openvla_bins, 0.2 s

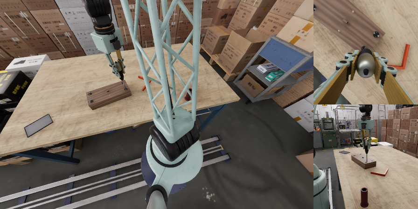R -245 -217 694, -1 55 83, 51 -71 48, 35. Base. Camera 668, 0 -57 -82

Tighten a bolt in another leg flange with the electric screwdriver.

128 129 129 128 128 128 34 128 128 128
